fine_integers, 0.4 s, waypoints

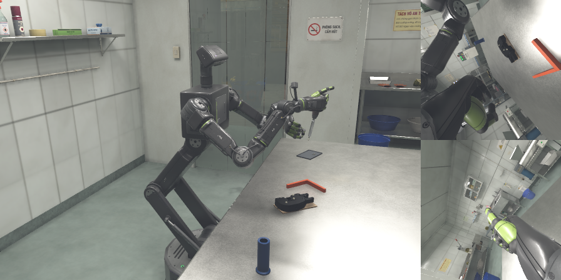R 597 31 457, 20 96 19, 98 -18 -11, 0, tips 66 94 80, 22 40 72, 5 39 72, -11 37 70, -28 42 72. L 527 9 251, 92 -11 -37, 19 97 17, 4, tips 18 -33 106, 18 -61 108, 7 -44 73, -10 -41 65, -22 -40 59. Base. Camera 695 -1679 749, -35 89 -30, 93 36 -2
59655,3087,45686,-12331,-8937,-13651,0,6576,9441,7989,2158,4032,7204,472,3932,7166,-1115,3729,7026,-2820,4198,7165,52732,852,25146,2985,19324,422,369,1755,-3350,10596,1808,-6056,10752,654,-4383,7330,-1028,-4065,6506,-2176,-3990,5874,0,0,0

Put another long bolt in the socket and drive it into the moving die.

59659,3171,45663,-12379,-8961,-13626,0,6399,9537,7994,2175,4126,6873,478,4043,6753,-1214,3932,6573,-2823,4172,6954,51118,1110,25334,2980,19338,433,347,1749,-3427,10597,1883,-6029,10757,652,-4388,7441,-1027,-4062,6653,-2076,-3890,5974,-1,6,-1
